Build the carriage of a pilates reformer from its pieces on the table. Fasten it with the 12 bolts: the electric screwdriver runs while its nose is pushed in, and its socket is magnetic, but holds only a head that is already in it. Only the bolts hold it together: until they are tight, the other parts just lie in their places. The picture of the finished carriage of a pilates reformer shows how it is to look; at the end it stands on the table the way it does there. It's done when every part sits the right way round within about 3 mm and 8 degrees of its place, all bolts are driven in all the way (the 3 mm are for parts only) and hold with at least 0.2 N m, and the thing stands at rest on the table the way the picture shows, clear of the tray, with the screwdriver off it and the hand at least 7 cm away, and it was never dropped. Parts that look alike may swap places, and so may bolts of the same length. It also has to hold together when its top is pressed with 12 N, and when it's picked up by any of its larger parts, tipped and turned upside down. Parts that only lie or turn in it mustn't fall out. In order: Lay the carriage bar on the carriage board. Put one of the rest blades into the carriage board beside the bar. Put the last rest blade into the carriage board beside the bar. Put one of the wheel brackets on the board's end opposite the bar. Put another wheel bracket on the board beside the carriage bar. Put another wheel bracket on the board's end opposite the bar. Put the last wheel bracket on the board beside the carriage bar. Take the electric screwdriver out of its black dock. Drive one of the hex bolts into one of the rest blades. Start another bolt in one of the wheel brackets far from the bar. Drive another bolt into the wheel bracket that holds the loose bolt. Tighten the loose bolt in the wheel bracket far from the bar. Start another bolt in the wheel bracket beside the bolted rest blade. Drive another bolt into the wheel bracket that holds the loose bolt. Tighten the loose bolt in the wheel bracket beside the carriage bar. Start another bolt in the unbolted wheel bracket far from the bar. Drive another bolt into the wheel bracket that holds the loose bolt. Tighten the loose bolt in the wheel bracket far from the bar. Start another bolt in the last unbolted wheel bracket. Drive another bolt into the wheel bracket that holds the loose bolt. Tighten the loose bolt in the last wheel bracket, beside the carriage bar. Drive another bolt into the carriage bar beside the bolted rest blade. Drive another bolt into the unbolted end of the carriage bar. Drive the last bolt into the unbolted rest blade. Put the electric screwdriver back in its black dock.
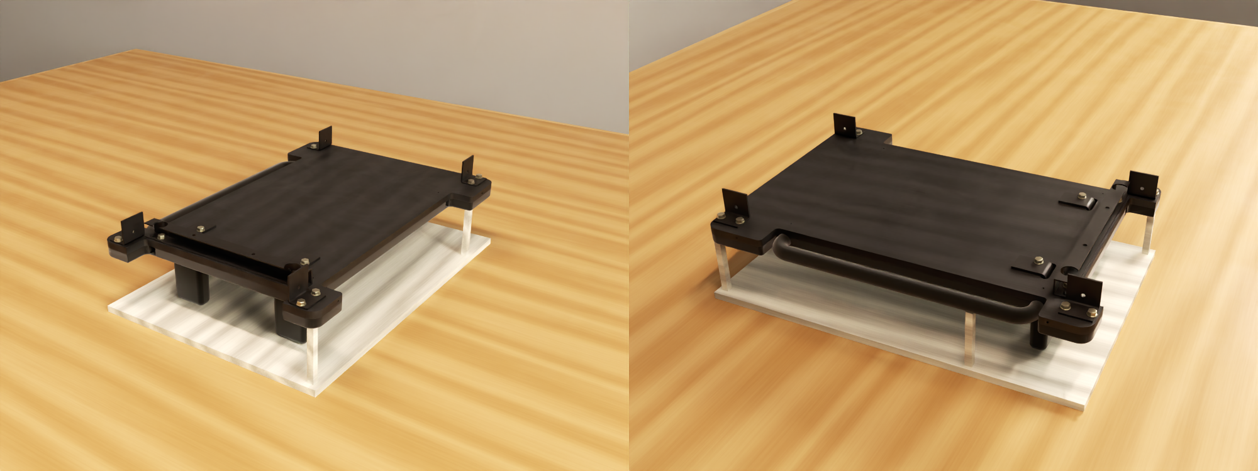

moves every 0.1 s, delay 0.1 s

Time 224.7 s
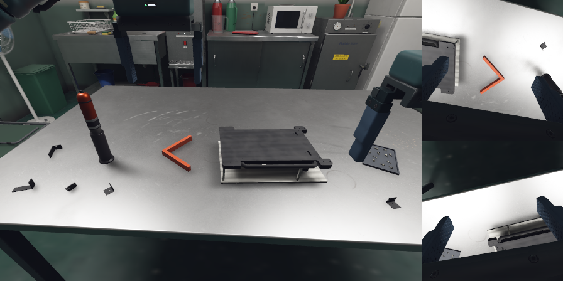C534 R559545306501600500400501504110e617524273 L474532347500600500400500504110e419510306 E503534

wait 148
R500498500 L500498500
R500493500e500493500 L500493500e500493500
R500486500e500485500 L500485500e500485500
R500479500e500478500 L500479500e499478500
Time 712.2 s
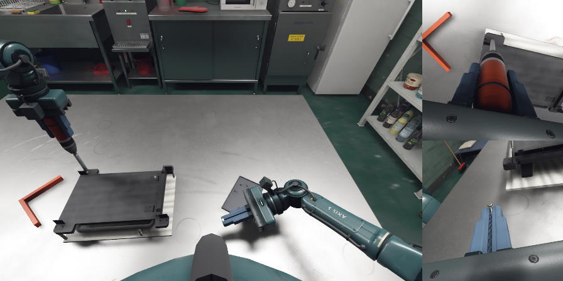C544 R502640315407525474473500596002e592600270 L390596356500600500600500507034e376544284 E500544

L513474494500503500500
L526483489
L539495484
L547500481
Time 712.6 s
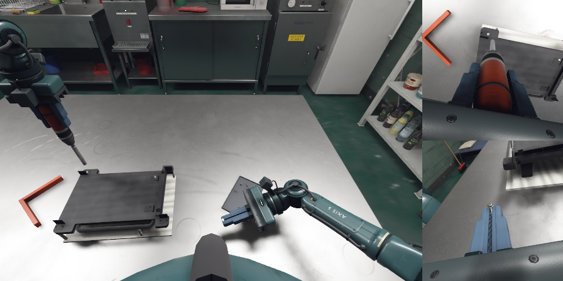C544 R502640315407525474473500596002e592600270 L398588353499600501600501504034e375542283 E500544

L549499481
L551500481
L550501481
L550501481e510498512
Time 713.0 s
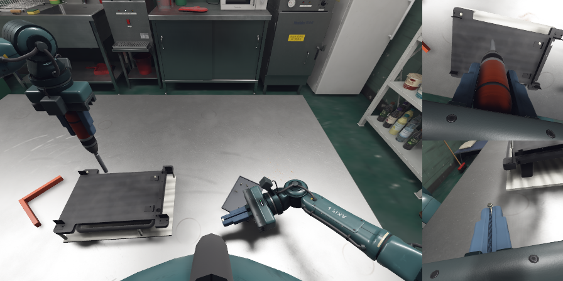C544 R502640315407525474473500596002e592600270 L419589345499600501600501504034e377543286 E500544

Re501500500 L549499481
L549499481e515499516
Re502502500 L549501481
L549501482e521499520
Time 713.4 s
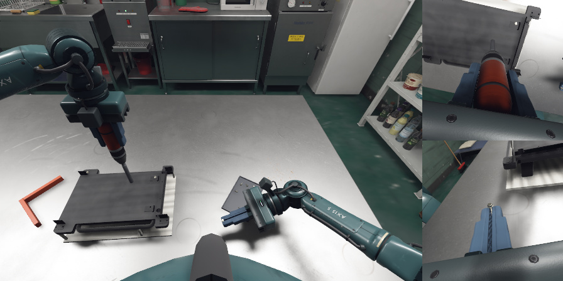C544 R502641315407525474473500596002e591601270 L441590337500600501600500504034e384545293 E500544

Re502504499 L549503481
L549499482
L548501481e529499521
L548499482
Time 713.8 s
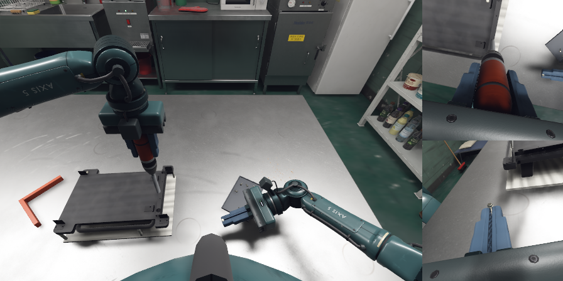C544 R502640315407525474473500596002e592600270 L462590329500600501600500504034e395543302 E500544

L548499481
L548499480
L548499480
L546499481
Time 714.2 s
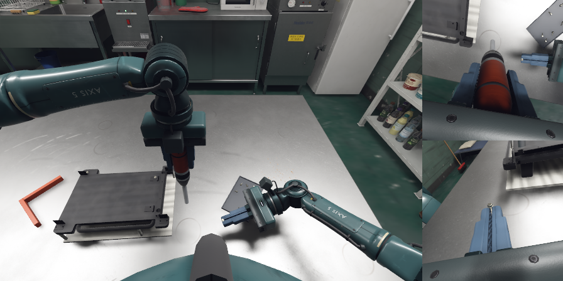C544 R502640315407525474473500596002e591600270 L481590322500600501600500504034e408543309 E500544

L545500482
L536499486
L525499491
L513498496
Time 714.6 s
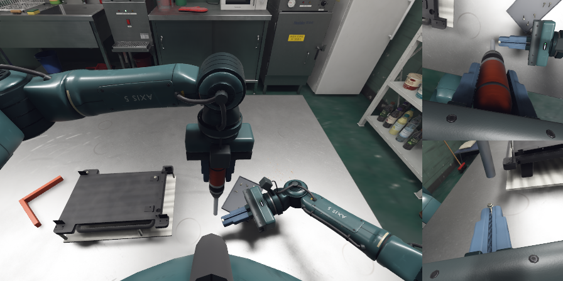C544 R502640315407525474473500596002e591600270 L500590314499600501600500504034e427543314 E500544

hold
hold
hold
L500499499
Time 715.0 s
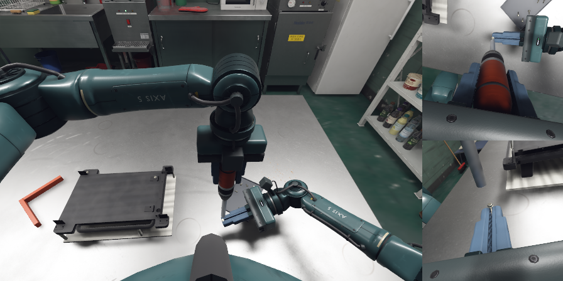C544 R502640315407525474473500596002e591600270 L503590314500600501600500504034e428543314 E500544

hold
hold
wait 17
L500503501
L500508501
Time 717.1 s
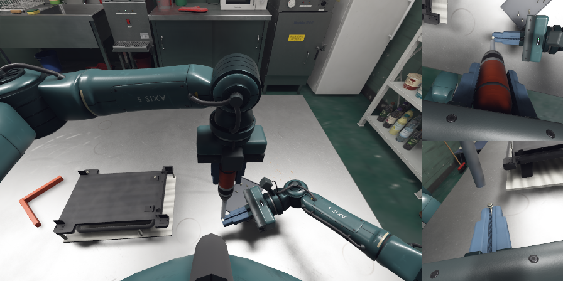C544 R502640315407525474473500596002e591600270 L503591314500600501600500504034e428543314 E500544

L500511501
L500511501
L500509500
L500506500
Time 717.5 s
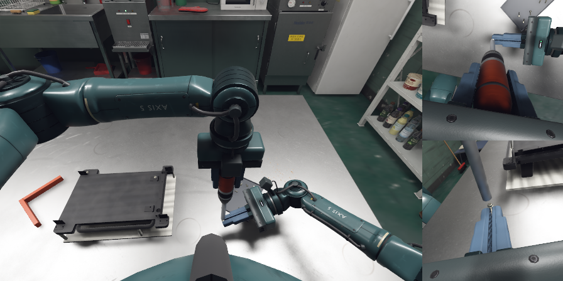C544 R502640315407525474473500596002e591600270 L503596314500600500600500504034e428546314 E500544

L500504500
L500503500
hold
hold
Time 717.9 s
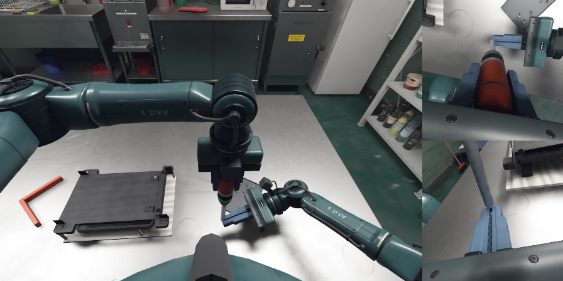C544 R502640315407526474473500596002e591600270 L503597314500600500600500504034e428547314 E500544

L500500499
hold
L500500500
hold
hold
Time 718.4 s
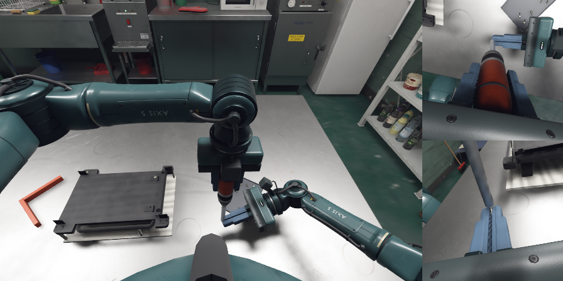C544 R502640315407526474473500596002e591600270 L503597314500600501600500504034e428547314 E500544

hold
L500501499
L500503499
L500504499
R500498500500500501500 L500505499
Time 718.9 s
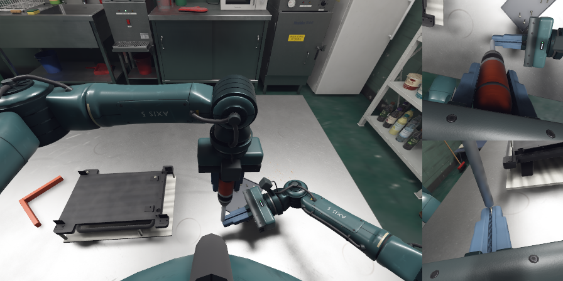C544 R502641315407526474473500596002e591600270 L503598314500600501600500504034e428547314 E500544

R500497500500500503500 L500505499
R499497500499500504500
R499497500498500507500
R499497500498500510500 L500503500
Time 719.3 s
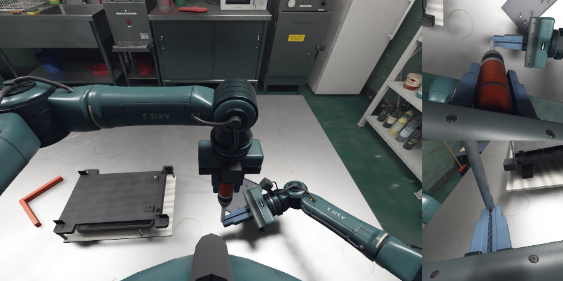C544 R502640315406523474473500596002e591601270 L503599314499600501600500504034e428547314 E500544

R498497500497500512500
R498496500497500512500
R498496500497500511500
R498496499498500509500
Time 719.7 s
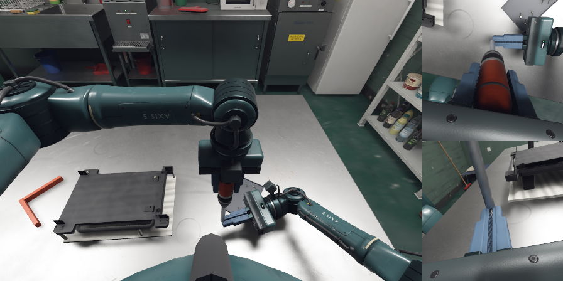C544 R501640315404505473473499596003e585604269 L503599314499600501600501504034e428547314 E500544

R499497500499500506507
R499497500499500503500
hold
R500498500 L500502499
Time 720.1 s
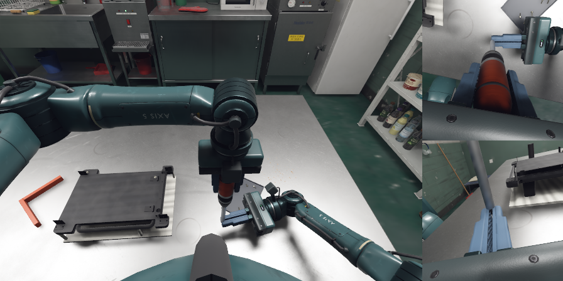C544 R501639315404500473473499596003e583605269 L503599314500600501600500504034e428547314 E500544

L500501500
L500499500
L499498500
L499498500
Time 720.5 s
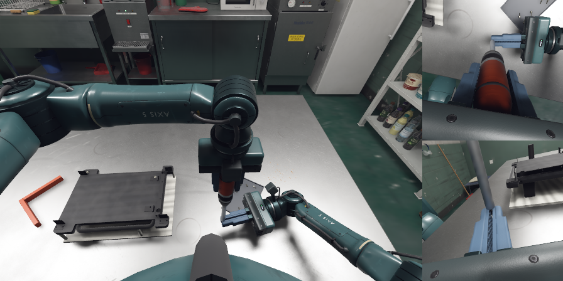C544 R501639315404499473473499596002e583605269 L503598314500600501600500504034e428547314 E500544

R500499499500500500507
L500500500
hold
hold
